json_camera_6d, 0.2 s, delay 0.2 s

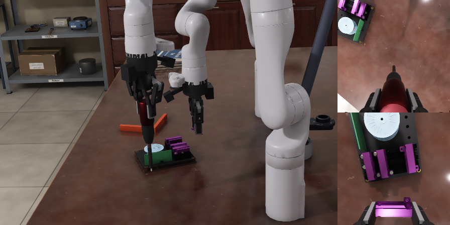R 86 36 1719, 6 93 36, -11 -36 93, 49. L -58 -14 1410, 6 93 37, 63 25 -73, 37. Camera 1524, -7 -93 -36
{"right": {"position": [0.086, 0.036, 1.719], "rotation": [-0.992, 0.098, -0.077, -0.107, -0.356, 0.928], "gripper": 0.049}, "left": {"position": [-0.058, -0.014, 1.410], "rotation": [0.771, -0.282, 0.571, 0.633, 0.251, -0.732], "gripper": 0.037}}

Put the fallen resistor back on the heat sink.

{"right": {"position": [0.058, 0.019, 1.712], "rotation": [-0.909, -0.090, 0.407, 0.411, -0.355, 0.840], "gripper": 0.040}, "left": {"position": [-0.058, -0.015, 1.410], "rotation": [0.771, -0.282, 0.571, 0.633, 0.251, -0.732], "gripper": 0.000}}
